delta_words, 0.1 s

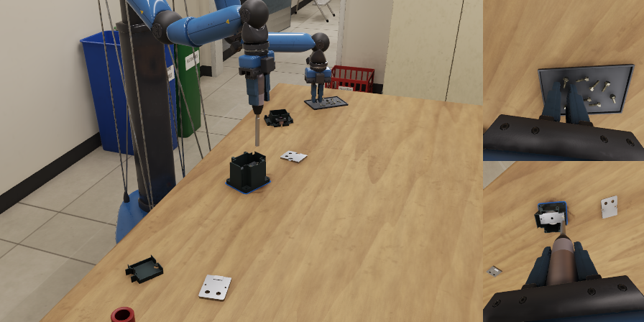R 41 487 1309, 6 100 -7, 65 2 76, 36. L 287 716 1909, 0 100 0, 100 0 7, 14. Base. Camera 737, -1 46 89, 100 2 0

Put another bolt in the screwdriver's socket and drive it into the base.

R up 1 close 10 L right 1 down 5 away 1 tipaway 0 close 3 B500500500
